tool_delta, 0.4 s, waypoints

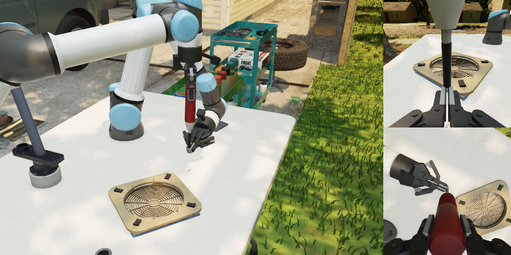R 0 421 1129, 2 100 -1, 8 -2 -100, 35. L 7 637 1145, -38 17 -91, -92 0 39, 2. Camera 732, 0 44 90, 100 -1 0

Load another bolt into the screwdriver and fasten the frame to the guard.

R500500499500500546491 L500500501500499499498
